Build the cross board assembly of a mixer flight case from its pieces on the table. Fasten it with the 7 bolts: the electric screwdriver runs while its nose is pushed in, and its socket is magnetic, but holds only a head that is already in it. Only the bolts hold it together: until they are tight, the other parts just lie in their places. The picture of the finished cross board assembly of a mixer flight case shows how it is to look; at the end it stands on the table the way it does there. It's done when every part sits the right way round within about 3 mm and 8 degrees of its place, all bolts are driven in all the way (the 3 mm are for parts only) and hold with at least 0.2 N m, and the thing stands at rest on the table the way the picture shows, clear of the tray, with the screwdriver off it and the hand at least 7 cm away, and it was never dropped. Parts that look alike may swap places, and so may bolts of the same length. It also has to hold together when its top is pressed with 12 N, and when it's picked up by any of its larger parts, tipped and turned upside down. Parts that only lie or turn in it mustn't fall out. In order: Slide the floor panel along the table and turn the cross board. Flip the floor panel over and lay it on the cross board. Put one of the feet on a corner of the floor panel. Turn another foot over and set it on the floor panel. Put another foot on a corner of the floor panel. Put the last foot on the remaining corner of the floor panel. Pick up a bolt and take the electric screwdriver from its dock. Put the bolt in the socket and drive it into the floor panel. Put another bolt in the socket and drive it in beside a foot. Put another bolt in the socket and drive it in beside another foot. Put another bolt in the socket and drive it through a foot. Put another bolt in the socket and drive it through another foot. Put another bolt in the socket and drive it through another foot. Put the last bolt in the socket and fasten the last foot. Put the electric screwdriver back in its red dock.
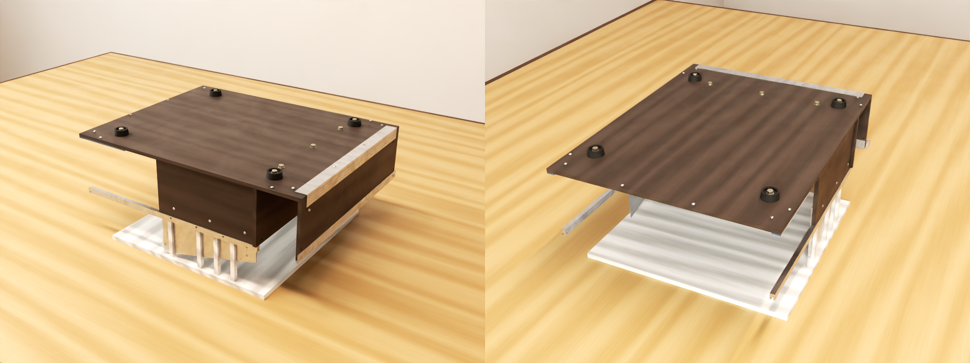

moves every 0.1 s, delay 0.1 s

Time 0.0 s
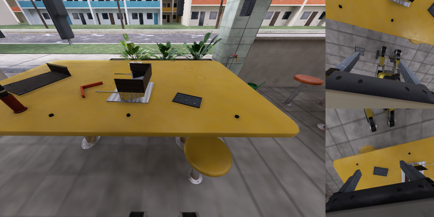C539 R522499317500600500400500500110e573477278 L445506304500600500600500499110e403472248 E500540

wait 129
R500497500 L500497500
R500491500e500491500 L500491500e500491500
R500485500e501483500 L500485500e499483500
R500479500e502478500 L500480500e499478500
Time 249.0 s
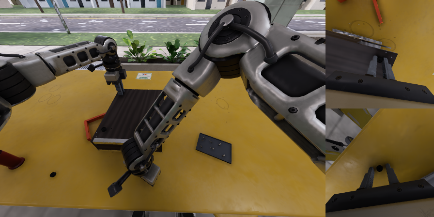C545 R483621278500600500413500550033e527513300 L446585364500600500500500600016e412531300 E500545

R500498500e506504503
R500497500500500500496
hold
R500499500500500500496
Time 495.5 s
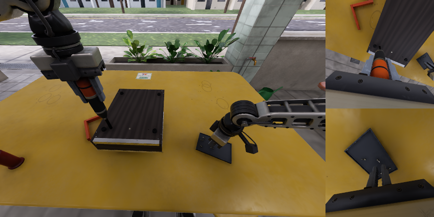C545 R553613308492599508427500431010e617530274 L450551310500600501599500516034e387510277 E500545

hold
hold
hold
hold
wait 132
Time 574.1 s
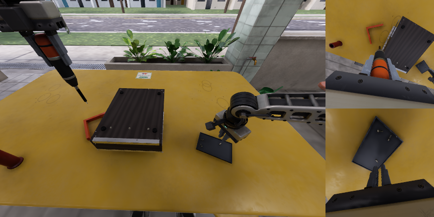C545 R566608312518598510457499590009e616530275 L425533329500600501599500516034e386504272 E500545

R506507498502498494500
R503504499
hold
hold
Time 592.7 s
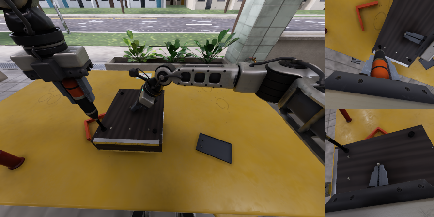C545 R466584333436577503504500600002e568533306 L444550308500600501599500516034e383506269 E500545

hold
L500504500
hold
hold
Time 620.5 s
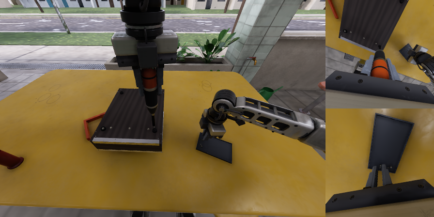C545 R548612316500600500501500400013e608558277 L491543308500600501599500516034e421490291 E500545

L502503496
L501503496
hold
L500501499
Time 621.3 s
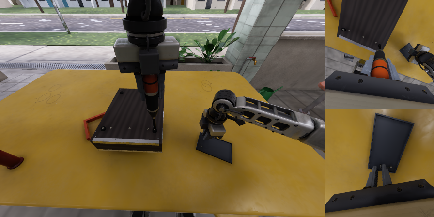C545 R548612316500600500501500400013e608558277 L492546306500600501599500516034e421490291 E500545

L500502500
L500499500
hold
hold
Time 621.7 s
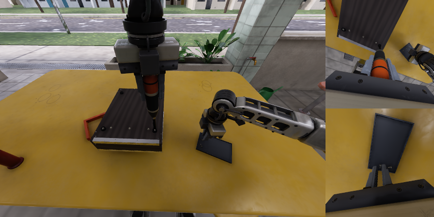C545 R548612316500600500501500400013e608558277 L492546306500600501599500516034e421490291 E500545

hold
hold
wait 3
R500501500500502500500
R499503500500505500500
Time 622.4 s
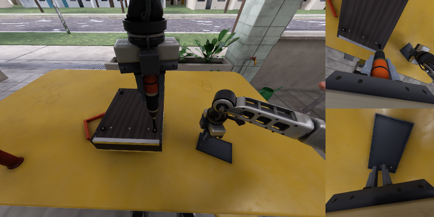C545 R548612316500600500501500400013e608558277 L492546306500600501599500516034e421490291 E500545

R498505500500509500500
R499506500500511500500
R499506500500512500500
R499506500500511500500
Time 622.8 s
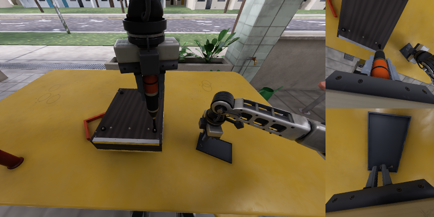C545 R548614316500600500489500401013e608559276 L492546306500600501599500516034e421490291 E500545

R499506500500509500500
R499507500500506500500
R499508500500503500500
R500508500
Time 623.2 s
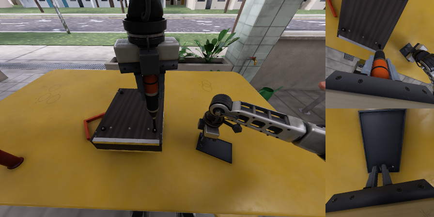C545 R547617316500600500476500403013e607561276 L492546306500600501599500516034e421490291 E500545

R500505500
hold
hold
R500500500500500500497
hold
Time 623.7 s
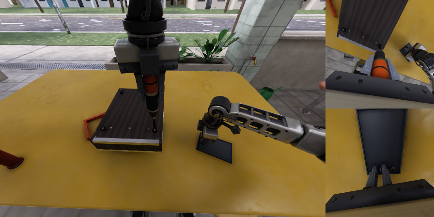C545 R547619316500600500475500403013e607562276 L492546306500600501599500516034e421490291 E500545

R500500499500500500497
hold
R501500500500500500497
hold
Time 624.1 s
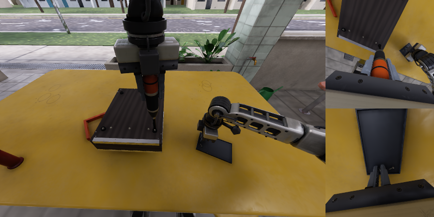C545 R547619316500600500475500403007e607562276 L492546306500600501599500516034e421490291 E500545

hold
R500500500
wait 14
R500498500
R500493500500499500500 L501499502
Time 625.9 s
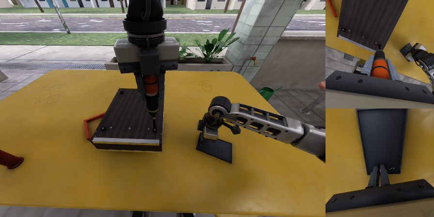C545 R547619316500600500475500403006e607562276 L492546306500600501599500516034e421490291 E500545

R501490500500496500500 L501499503
R501494500500493500500 L499499502
R501498499500490500500 L498499500
R501500499500486500500 L497499498
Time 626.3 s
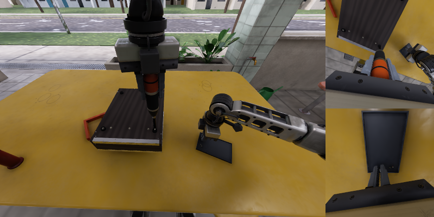C545 R547616316500600500483500402006e607560276 L492546307500600501599500517034e421491292 E500545

R502500500500484500500 L498499496
R502500500500483500500 L501499496
R502500499500483500500 L503499497
R502500499500483500500 L504499500
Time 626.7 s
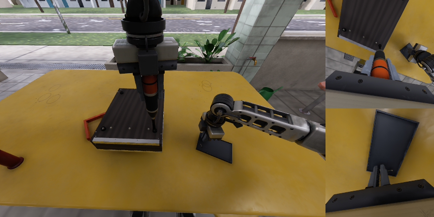C545 R548616316500600500507500400006e608559276 L492546306500600501599500516034e421491291 E500545

R502500500500483500500 L502500502
R502500500500483500500 L500500503
R502500499500483500500 L499500503
R502500499500482500500 L498500502
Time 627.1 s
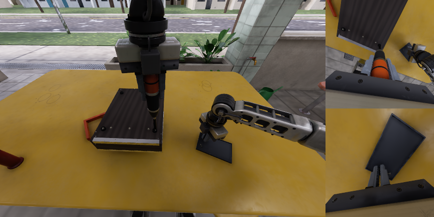C545 R549616316500600500532500405006e609558276 L492546307500600500599500516034e422491292 E500545

R501500500500482500500 L498500501
R501500500500483500500 L499500499
R502500500500484500500 L501499499
R503500500500485500500 L501499499
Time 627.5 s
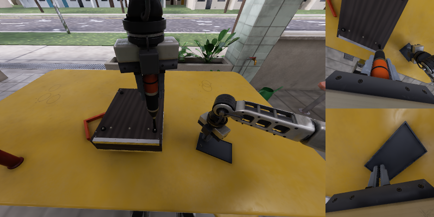C545 R550616315500600500556500417006e609557275 L492546307500600501599500516034e421491292 E500545

R502500500500487500500
R502501499500489500500
R501503499500492500500
R500507499
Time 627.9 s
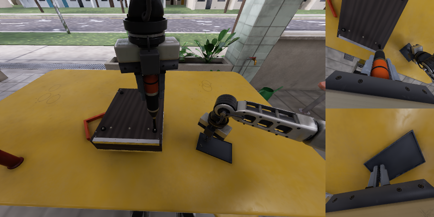C545 R551616315500600500570500429006e610556275 L492546306500600501599500516034e421491292 E500545

R500508499500499500507e500499500
R500505499
hold
hold
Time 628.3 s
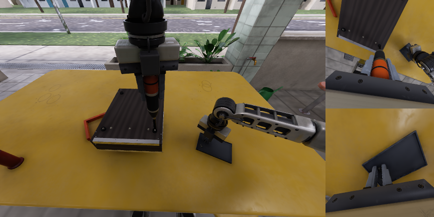C545 R550619315500600500571500430013e610556275 L492546306500600501599500516034e421491292 E500545

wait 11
L500500500
L500502500
L500503500
L500499500
hold
hold
hold
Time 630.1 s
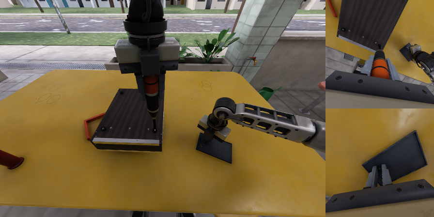C545 R550619315500600500571500430013e610557275 L492546306500600501599500516034e421491292 E500545

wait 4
R500495500 L500499499
R499488500500500500503 L500500497
R497484498498500502500 L501500497
R496484496495500505497 L502500498
R495489495494500505500 L503500501
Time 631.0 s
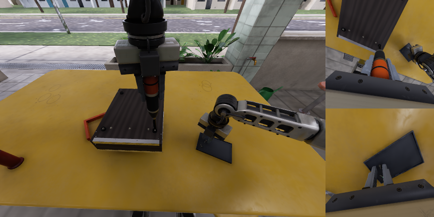C545 R550615315499600499571500430016e611555275 L492546306500600502599500517034e421491292 E500545

R495496495496500504496 L502500503
R496500496498500502500 L500501504
R499501498499500501500 L498501504
L497501502501500499500
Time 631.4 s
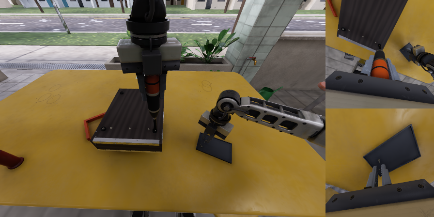C545 R548612313493600493571500430011e611555275 L493546307499600500599501516034e422491292 E500545

R500500500 L496501499
L498501498
L500500498
L502500498
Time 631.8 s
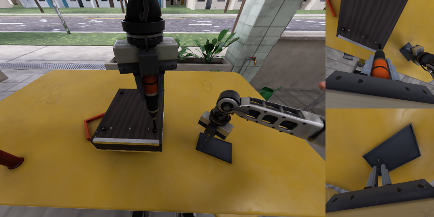C545 R548612312493599492571500430011e611555275 L492546306501600500599499516034e420491292 E500545

L502499499
L501499500
L499499501
L499500501
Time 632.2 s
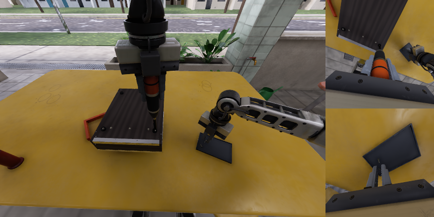C545 R548612312493599492572500430011e611555275 L492546306500600501599500516034e421491292 E500545

L499500501
hold
L500499501
hold
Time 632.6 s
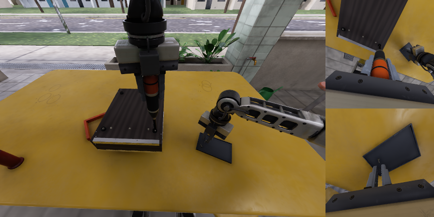C545 R548612312493599493572500430011e611555275 L492546306500600500599500516034e421491292 E500545

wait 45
L500500500
L500501500
L500502500
L500503500
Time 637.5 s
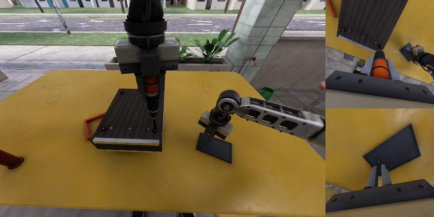C545 R548612312493599493572500430011e611555275 L492546306500600501599500516034e421491292 E500545

L500499500
hold
hold
hold
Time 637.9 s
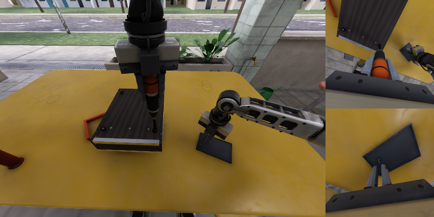C545 R548612312493599492572500430011e611555275 L492546306500600501599500516034e421491292 E500545

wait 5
R500504500 L501499500
R500509501 L502500500
R500512501 L502500501
R500513500 L501500503
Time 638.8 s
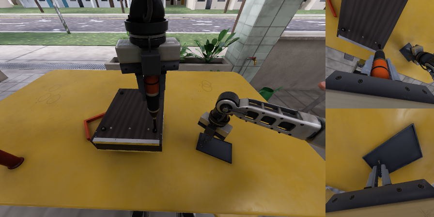C545 R548615313493599492571500430011e611555275 L493546306499600501599501516034e422491292 E500545

R500511500 L499500503
R500509500 L496500502
R500505500 L495500500
R500502500500500500489 L496500497
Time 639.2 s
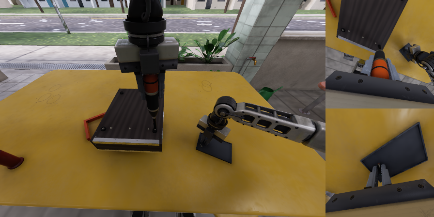C545 R548619313493599492572500430011e610557275 L492546307500600500599500516034e421492292 E500545

L499500496
L501500496
L503500498
L504500500
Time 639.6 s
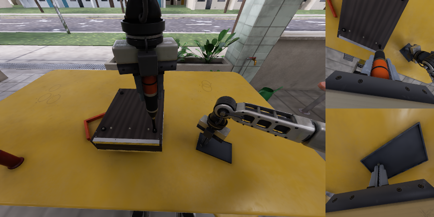C545 R548619313493599493572500430002e610557275 L492546306500600502599500516034e420491292 E500545

L503501502
L500500503
hold
L499500500
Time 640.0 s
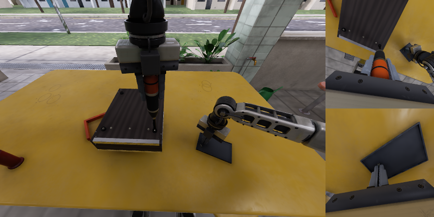C545 R548619313493599493572500430002e610557275 L492546307499600500599501516034e422492292 E500545

hold
hold
hold
L501498500
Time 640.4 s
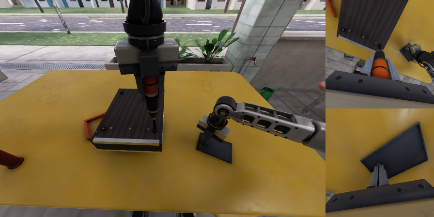C545 R548619313493599493572500430002e610557275 L492546307500600501599500516034e421492292 E500545

hold
L500498500
hold
hold
hold
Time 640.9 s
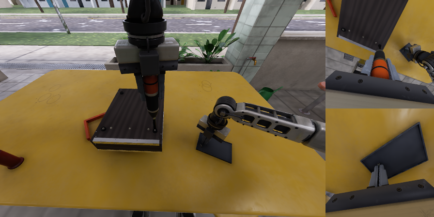C545 R548619313493599493572500430002e610557275 L492546306500600501599500516034e421492292 E500545

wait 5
L500500500
L500501500
L500501500
L500501500
L500502500
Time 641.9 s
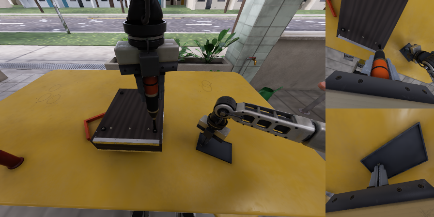C545 R548619313493599493572500430002e610557275 L492547306500600501599500516034e421492292 E500545

L500502500
L500502500
L500502500
L500502500
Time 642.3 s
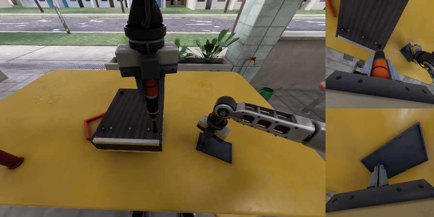C545 R548619313493599493572500430002e610557275 L492548307500600501599500516034e421492293 E500545

R500500500 L500499500
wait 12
R500498500
R500491500 L500501500
R500484501501498500500 L501502500
